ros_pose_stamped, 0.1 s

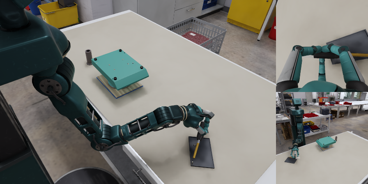R 562 -276 79, 57 -37 -73, -79 -1 -61, 16, tips 0 -8 143, 6 4 144, -29 16 153. Base. Camera -33 -556 813, 46 59 -67, 79 -61 1
pose: {position: {x: 0.5624, y: -0.2760, z: 0.0795}, orientation: {x: -0.616, y: 0.697, z: -0.353, w: 0.098}}
gripper: {position: 0.0155}
thumb: {thumb_x: 0.0000, thumb_y: -0.0080, thumb_z: 0.1433}
index: {index_x: 0.0062, index_y: 0.0036, index_z: 0.1439}
middle: {middle_x: -0.0286, middle_y: 0.0165, middle_z: 0.1528}
base: {forward: 0.0000, left: 0.0000, turn_left: 0.000}

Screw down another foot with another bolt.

pose: {position: {x: 0.5644, y: -0.2762, z: 0.0782}, orientation: {x: -0.643, y: 0.701, z: -0.284, w: 0.121}}
gripper: {position: 0.0010}
thumb: {thumb_x: 0.0000, thumb_y: -0.0040, thumb_z: 0.1412}
index: {index_x: -0.0066, index_y: -0.0033, index_z: 0.1341}
middle: {middle_x: 0.0102, middle_y: -0.0054, middle_z: 0.1288}
